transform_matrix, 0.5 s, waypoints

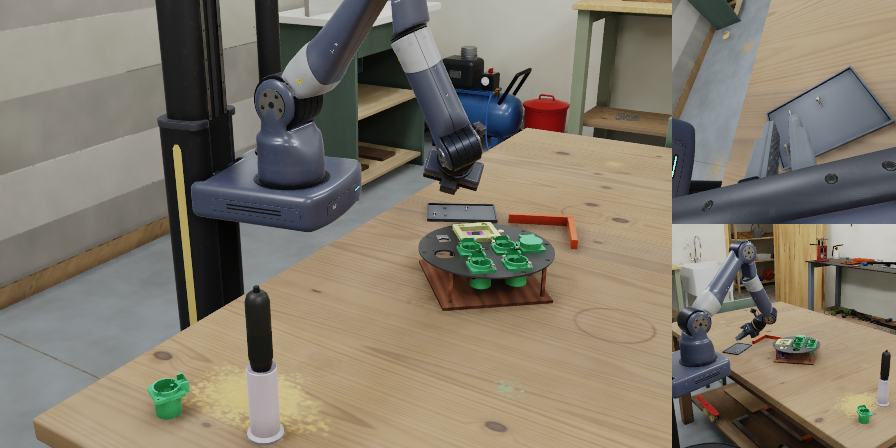R 382 100 79, -27 75 -60, 96 17 -23, 13. Base. Camera 808 -1482 652, -37 85 -38, 92 39 -2
matrix: 0.071 0.959 -0.273 0.382 0.640 0.166 0.750 0.100 0.765 -0.228 -0.603 0.079; gripper: 0.013
base: 0.000 0.000 0.000

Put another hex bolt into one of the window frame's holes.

matrix: -0.140 0.959 -0.245 0.362 0.485 0.282 0.828 0.143 0.863 -0.003 -0.504 0.034
